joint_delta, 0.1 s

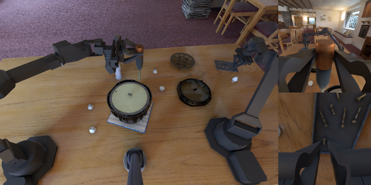R joints -32 46 57 0 78 64, 526 -763 27, 0 0 -100, 99 -10 0, 12. L joints 49 15 82 90 48 84, 322 -55 353, -11 -99 -7, -99 12 -2, 31. Head -6 54. Camera -87 -8 659, 58 -6 -81, -11 -99 0

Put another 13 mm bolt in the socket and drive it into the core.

L500500497498500503495
